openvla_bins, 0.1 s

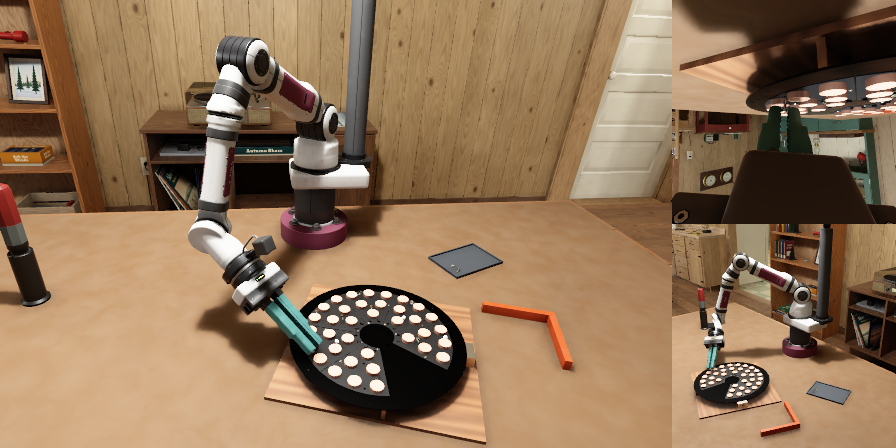R -40 186 662, 69 71 -15, 60 -44 67, 6. Camera 520, 4 -89 -46

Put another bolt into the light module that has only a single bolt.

128 128 128 128 128 128 2
